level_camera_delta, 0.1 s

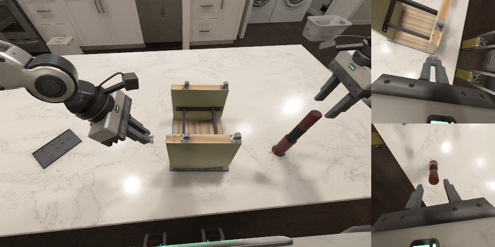R 358 288 278, 0 100 0, 7 0 100, 50. L -104 334 213, 48 87 5, 9 1 -100, 12. Base. Head -4 53. Camera 1307, 0 80 60, 100 0 0

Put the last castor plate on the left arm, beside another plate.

R500500500500500500500 L537490506500507498488 B500500500 E500500
